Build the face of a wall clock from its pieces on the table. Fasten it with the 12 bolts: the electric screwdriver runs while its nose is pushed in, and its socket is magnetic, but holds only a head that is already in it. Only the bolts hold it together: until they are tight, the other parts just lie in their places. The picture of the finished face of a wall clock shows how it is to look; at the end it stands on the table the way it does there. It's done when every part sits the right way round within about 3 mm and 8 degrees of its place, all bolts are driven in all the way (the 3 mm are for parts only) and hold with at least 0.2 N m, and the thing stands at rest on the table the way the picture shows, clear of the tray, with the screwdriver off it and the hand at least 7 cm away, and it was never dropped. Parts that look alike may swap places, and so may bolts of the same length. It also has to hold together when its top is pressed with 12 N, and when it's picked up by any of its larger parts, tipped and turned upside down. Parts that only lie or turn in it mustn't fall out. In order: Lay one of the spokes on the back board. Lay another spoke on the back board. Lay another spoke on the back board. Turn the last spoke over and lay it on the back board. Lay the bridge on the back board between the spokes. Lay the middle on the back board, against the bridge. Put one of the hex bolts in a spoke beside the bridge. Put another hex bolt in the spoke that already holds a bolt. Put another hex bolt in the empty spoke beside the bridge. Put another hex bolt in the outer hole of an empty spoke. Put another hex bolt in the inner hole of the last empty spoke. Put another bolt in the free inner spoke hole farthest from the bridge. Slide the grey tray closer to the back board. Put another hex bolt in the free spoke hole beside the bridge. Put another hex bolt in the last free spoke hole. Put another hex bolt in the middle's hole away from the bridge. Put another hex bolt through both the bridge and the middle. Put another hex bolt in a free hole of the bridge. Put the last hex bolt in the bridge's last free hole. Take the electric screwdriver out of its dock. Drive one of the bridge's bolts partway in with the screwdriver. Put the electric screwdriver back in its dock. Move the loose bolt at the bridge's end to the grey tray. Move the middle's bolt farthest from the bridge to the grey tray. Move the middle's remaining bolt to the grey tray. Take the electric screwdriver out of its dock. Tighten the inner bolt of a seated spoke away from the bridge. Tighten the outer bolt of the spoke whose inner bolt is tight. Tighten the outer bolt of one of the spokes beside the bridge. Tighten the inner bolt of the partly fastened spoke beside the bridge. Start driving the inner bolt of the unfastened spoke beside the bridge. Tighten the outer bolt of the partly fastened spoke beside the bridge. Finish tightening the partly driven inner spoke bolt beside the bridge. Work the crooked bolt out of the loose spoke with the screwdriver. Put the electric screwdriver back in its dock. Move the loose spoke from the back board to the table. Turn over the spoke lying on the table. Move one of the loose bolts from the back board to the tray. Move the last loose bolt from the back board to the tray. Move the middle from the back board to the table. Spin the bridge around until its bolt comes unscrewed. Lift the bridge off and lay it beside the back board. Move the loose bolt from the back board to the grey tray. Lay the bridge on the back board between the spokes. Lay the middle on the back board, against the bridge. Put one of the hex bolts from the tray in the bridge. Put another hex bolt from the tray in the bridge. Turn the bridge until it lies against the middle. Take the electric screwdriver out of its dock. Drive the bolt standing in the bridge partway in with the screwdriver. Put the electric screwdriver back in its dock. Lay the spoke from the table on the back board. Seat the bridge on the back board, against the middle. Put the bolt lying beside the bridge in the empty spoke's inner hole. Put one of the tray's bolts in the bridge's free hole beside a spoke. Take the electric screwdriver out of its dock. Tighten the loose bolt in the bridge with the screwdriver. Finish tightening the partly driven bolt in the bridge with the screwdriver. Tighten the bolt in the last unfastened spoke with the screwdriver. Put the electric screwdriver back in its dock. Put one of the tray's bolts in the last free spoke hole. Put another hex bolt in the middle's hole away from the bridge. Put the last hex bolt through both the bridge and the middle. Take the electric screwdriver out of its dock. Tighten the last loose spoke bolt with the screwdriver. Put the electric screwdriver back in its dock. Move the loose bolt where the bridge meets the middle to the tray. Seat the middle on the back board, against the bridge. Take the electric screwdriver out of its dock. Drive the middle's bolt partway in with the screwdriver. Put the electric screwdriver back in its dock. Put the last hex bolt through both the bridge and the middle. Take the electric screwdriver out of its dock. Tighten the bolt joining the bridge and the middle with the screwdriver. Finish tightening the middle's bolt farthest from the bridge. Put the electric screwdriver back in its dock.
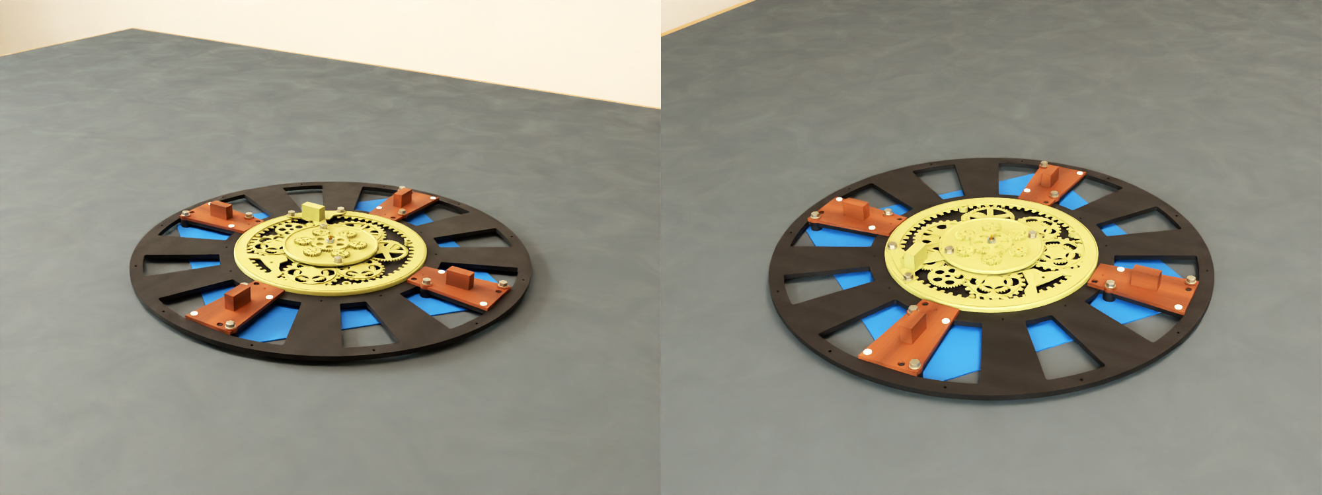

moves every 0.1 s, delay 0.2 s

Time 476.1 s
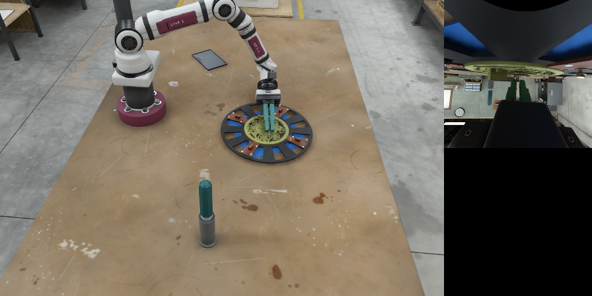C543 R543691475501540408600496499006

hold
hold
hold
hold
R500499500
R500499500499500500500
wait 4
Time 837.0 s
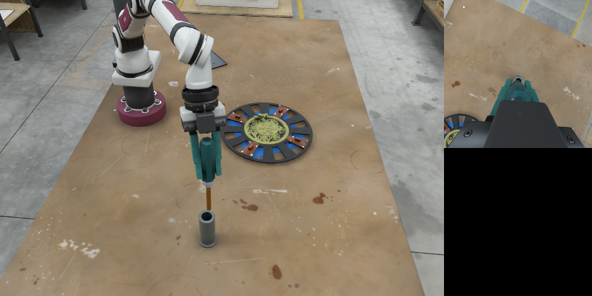C543 R496635376508593465403499474028

R537506535501482500500
R539507536501481500500
R538507536501481500500
R537507537501481500500
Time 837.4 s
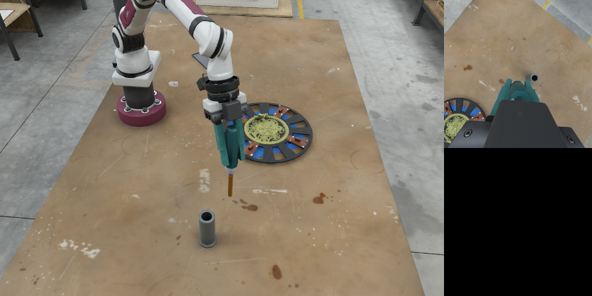C543 R511638389516593468412498452028

R537509538501480500500
R536509539501480499500
R535507539501481499500
R535506540500481500500
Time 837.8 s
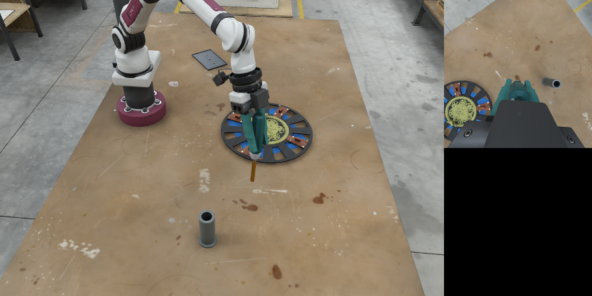C543 R524641403522594473427498432028

R534508540500480500500
R534509540501480500500
R534509539501481499500
R534509539501481499500
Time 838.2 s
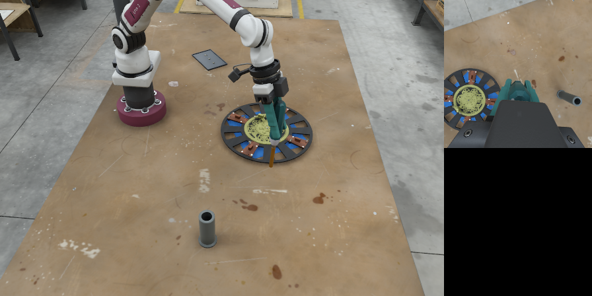C543 R540645422530594481451498413028

R534510540501481500500
R533510541500481500500
R532511542500481499500
R531512541501481499500
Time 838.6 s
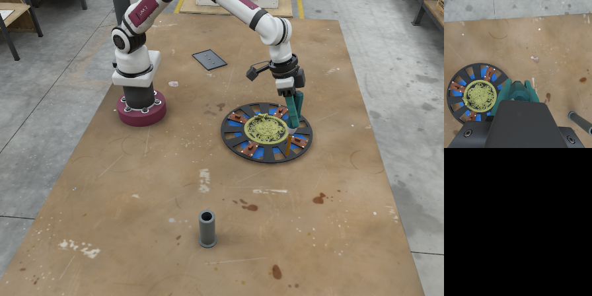C543 R554649438533594491477499403028

R532512541501481500500
R532511539500482500500
R531511536500483499500
R526510530501485499500
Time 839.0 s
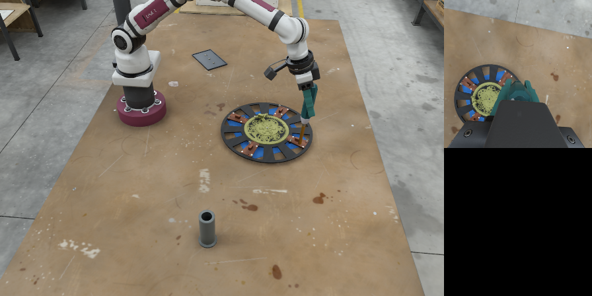C543 R568655456534594500504499400028

R518507522501489499500
R511503514500494499500
R505501506500497499500
hold
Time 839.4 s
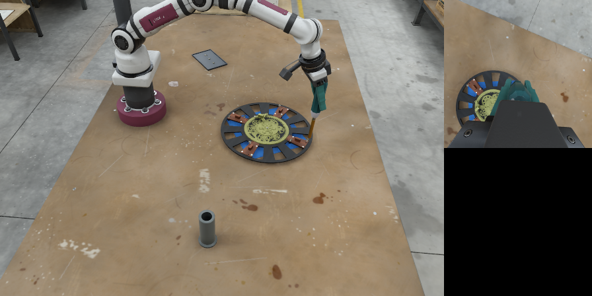C543 R577659467534594507522500402028

hold
hold
hold
hold
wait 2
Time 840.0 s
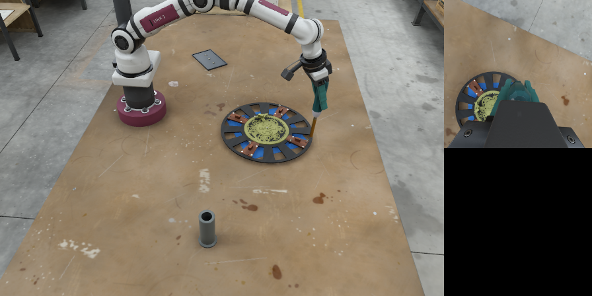C543 R578659468534594508524499403028

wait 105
R495498501500497500500
R489496502500493500500
R479496503500486500500
R470498504500480501500
R471500504500481501500
R478501503500486501500
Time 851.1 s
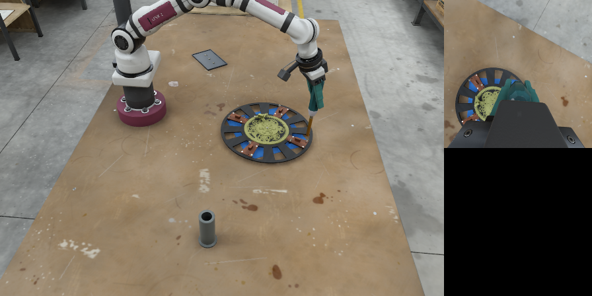C543 R573658469534593511534499406028

R487502502500492501500
hold
R499500500
hold
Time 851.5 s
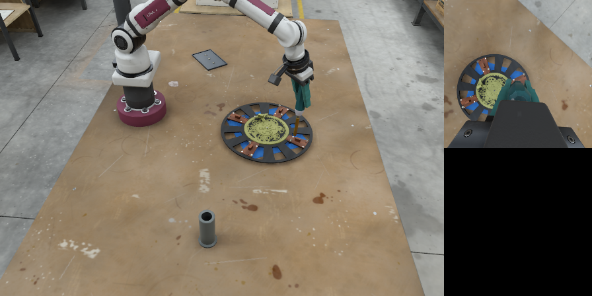C543 R564658470531594517552499415028

hold
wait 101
R501499500500502501500
R503498499500506502500
R505498498499512504500
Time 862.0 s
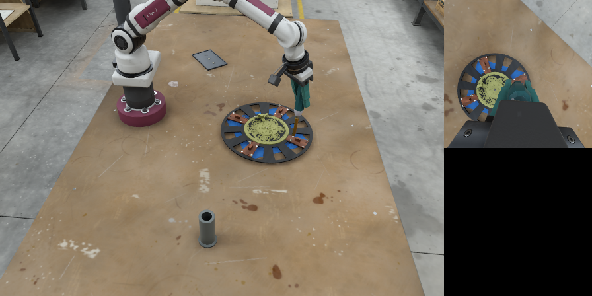C543 R564658470530594518553499415028

R508497497499517506500
R510498496498521507500
R511500497497523508500
R511502497496523508500
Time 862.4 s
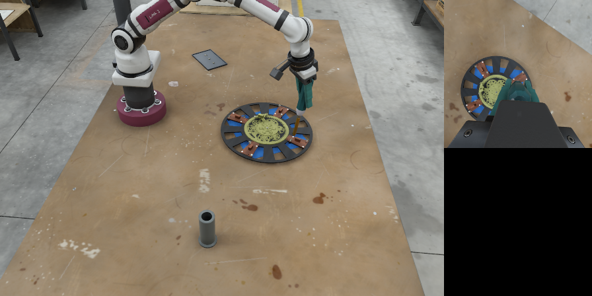C543 R566658469526596511535502406028

R511503497496522507500
R509504497496520506500
R508504497496517505500
R506504498497512504500
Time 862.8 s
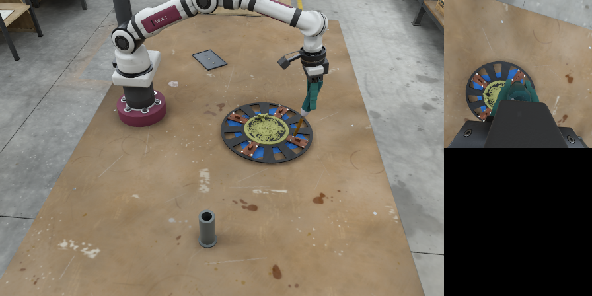C543 R571659468516599499503498400028

R504503499498507502500
R502501500499504501500
hold
R500499500
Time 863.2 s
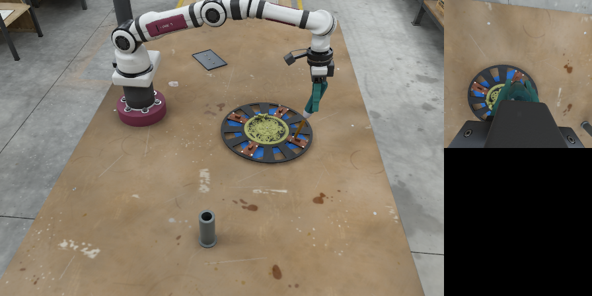C543 R573661467511599493488494401028

hold
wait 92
R499499500
R497500500
R496500501
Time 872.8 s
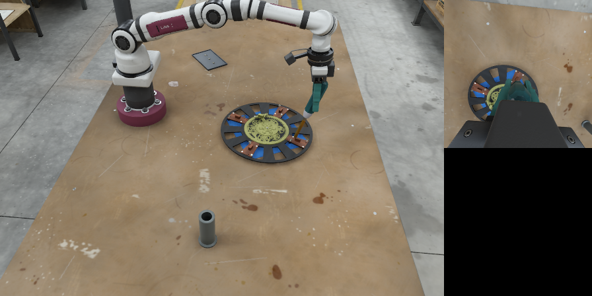C543 R573661467510599493487494401028

R495501501
R496502501
R497503500
R498502500
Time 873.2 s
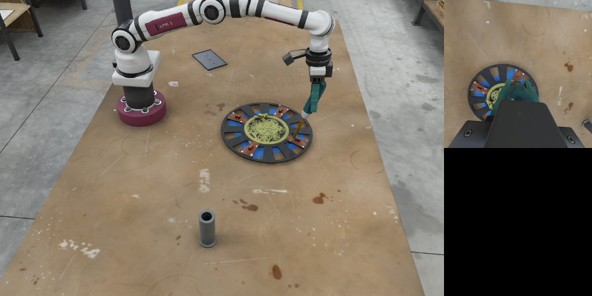C543 R571661467510599493487494401028

hold
R499499500
hold
hold
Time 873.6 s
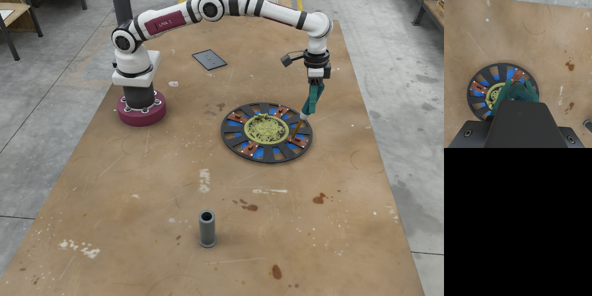C543 R570662467510599493487494401028

R500499500
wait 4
R499501500
R499502500
R499502500
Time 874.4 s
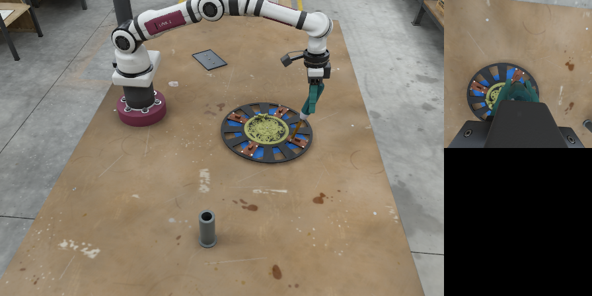C543 R570662467510599493487494401028

R499502500
R499502500
R499503500
R499504500
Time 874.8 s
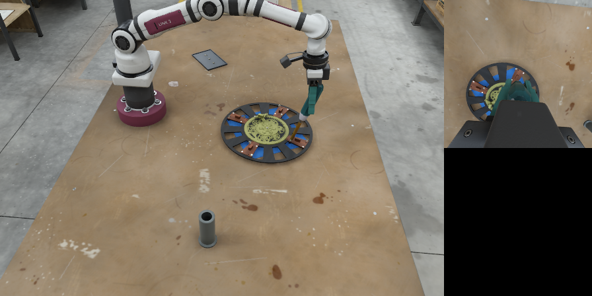C543 R570663467510599493487494401028

R499504500
R500499500
hold
hold
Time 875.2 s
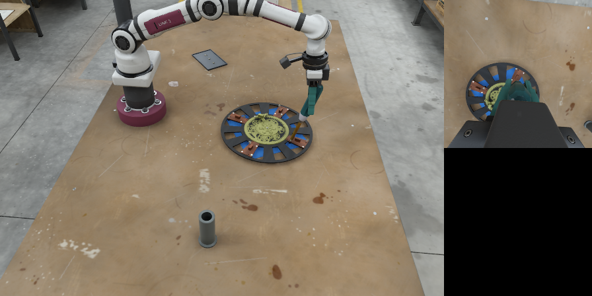C543 R570663467511599493487494401028

hold
hold
hold
hold
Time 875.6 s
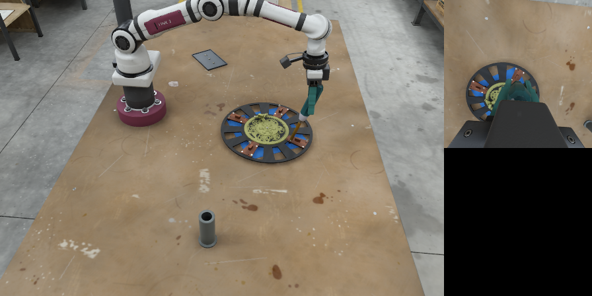C543 R570663467510599493487494401028

hold
hold
hold
hold
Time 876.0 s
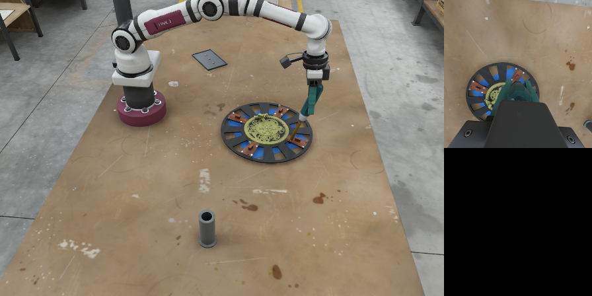C543 R570663467510599493487494401028

hold
R500500500500500499500
R497499500500499497500
R493497500500499494500
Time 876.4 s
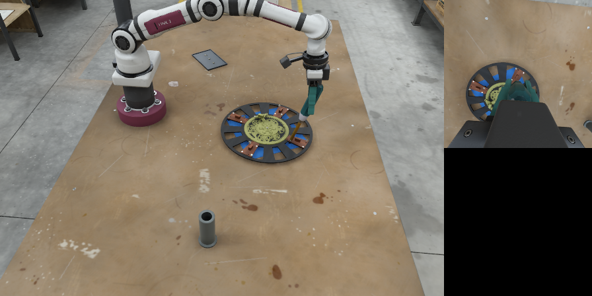C543 R570663467510599493487494401028

R491497500500500491500
R490497500501500491500
R490498499501500492500
R490498499501500492500
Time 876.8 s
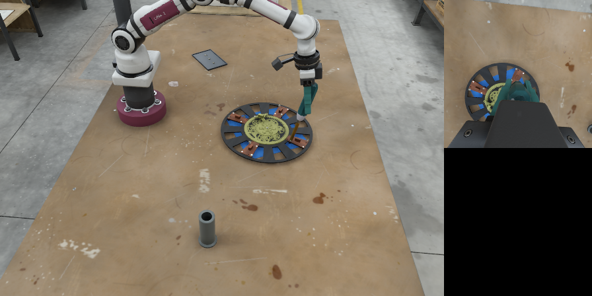C543 R568663467519598493487495401028

R489498499501500492500
R490499500500500493500
R493499500500500495500
R496500500
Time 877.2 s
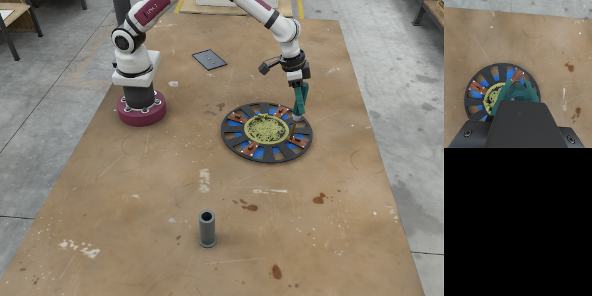C543 R563662467531595494487498401028

hold
R499502500
R500503500
R500504500
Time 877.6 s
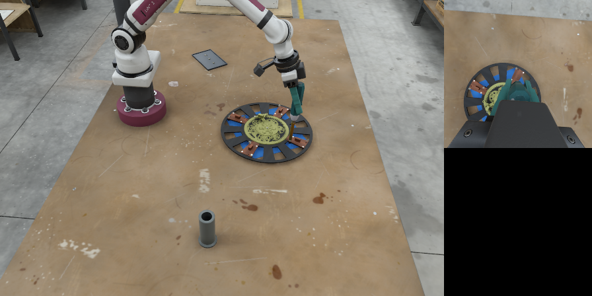C543 R561662467536593494487499401028

hold
R499503500
R499503500
hold
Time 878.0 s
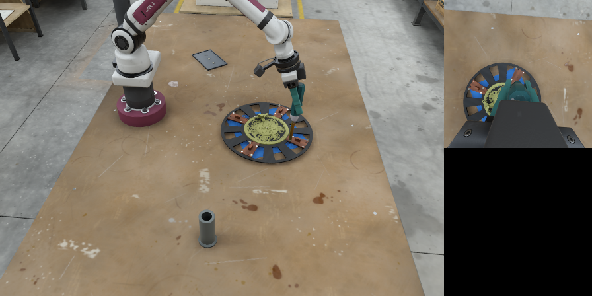C543 R561662467536593494487499401028

R500503500
R500504500
hold
hold
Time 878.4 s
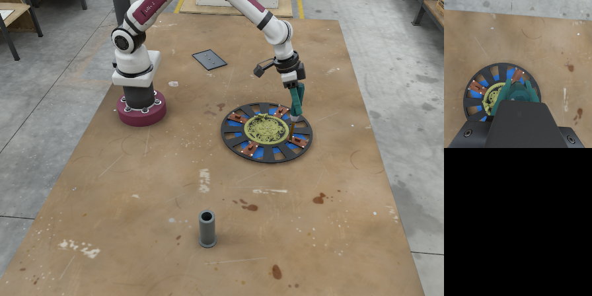C543 R561662467536593494487499401028

hold
hold
R500504500
hold
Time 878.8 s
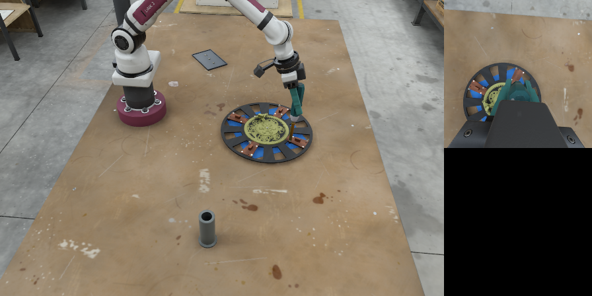C543 R561663467536593494487499401028

hold
hold
hold
hold
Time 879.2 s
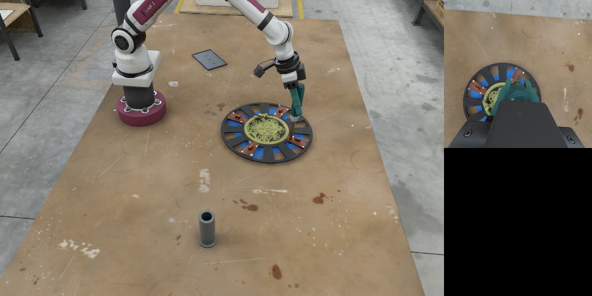C543 R561663467536593494487499401028

hold
hold
R499502500
R499500500
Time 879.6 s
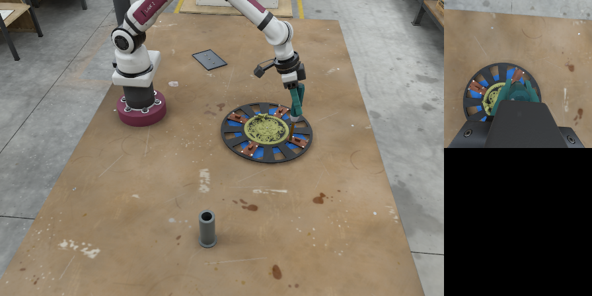C543 R561663467536593494487499401028

R500499500
R500499500
R500499500
hold
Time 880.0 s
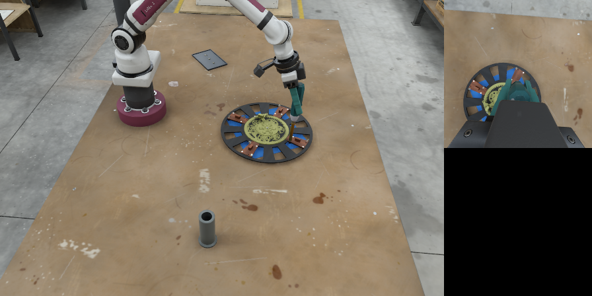C543 R561662467536593494487499401028

hold
hold
hold
hold
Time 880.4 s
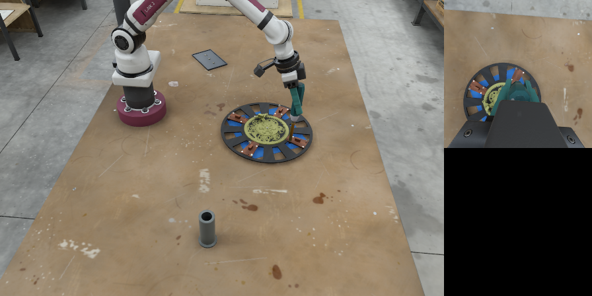C543 R561662467536593494487499401028

hold
hold
hold
hold
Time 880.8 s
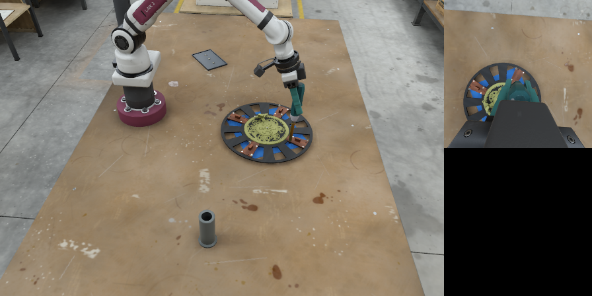C543 R561662467536593494487499401028

hold
hold
hold
R499499499501500500500
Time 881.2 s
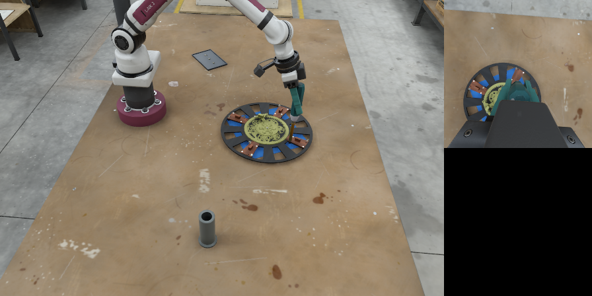C543 R561662467536593494487499401028

R500501494506500500500
R500502488511500500500
R499504483515500499500
R498506481517501498500
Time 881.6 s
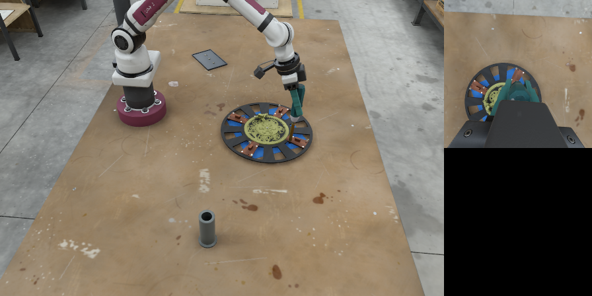C543 R561662465535593500487505401028

R498505480519501497500
R498506482517500497500
R498506485515500498500
R499505488511501499500
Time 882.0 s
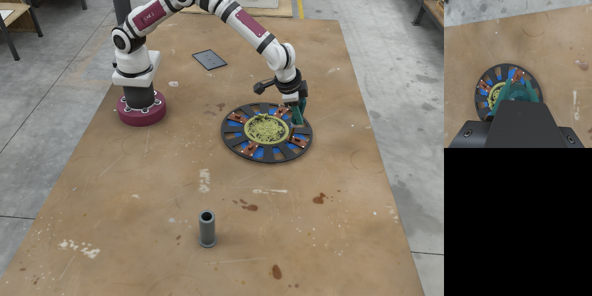C543 R560664457538589524487531406028

R499502493507501499500
R500497497501500500500
R500491501495500500500
R502487505492499500500
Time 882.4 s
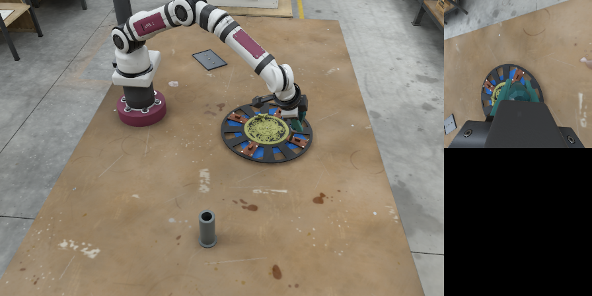C543 R560666452539585536487544411028

R506488508492497500500
R512490510491494500500
R520489517487488498500
R527489523483484497500
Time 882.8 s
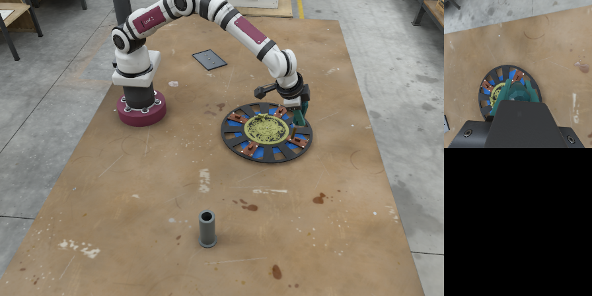C543 R562661455538588528490534406028

R530492525481482498500
R528497523482483499500
R521500517487487499500
R513501511492491499500
